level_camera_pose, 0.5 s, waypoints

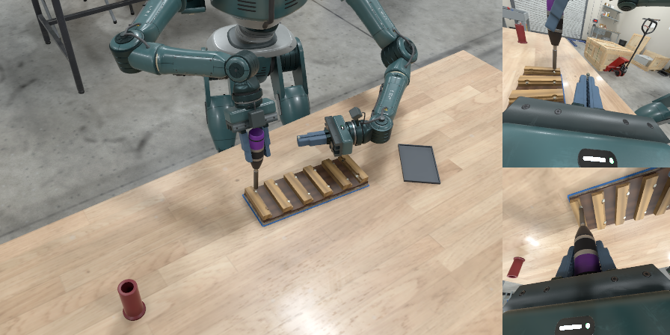R 19 788 855, 17 92 -37, 91 0 41, 36. L 137 849 974, -99 8 -13, -14 0 99, 2. Base. Camera 949, 0 70 72, 100 -1 0
R505697464517592463591500541036 L534712493401508487486500599002 B500500500

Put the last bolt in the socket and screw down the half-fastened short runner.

R510683469517591463591500541000 L534712494401508487486500599006
